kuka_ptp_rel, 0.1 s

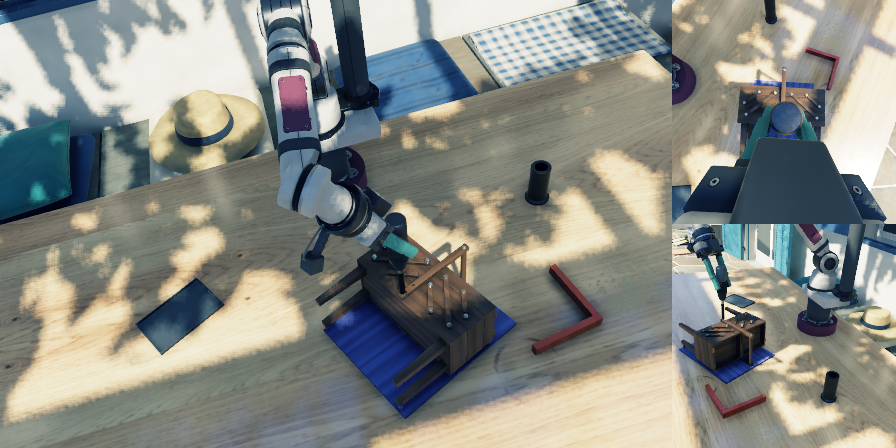R joints 8 34 75 -7 107 -160, 415 50 252, -20 49 -85, 93 37 0, 32. Camera 971 -83 947, -67 5 -74, 24 96 -14

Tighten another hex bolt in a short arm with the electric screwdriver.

PTP_REL {A1 -0.32, A2 -0.15, A3 -0.39, A4 -0.15, A5 0.49, A6 0.28}
GRIP(0.0)
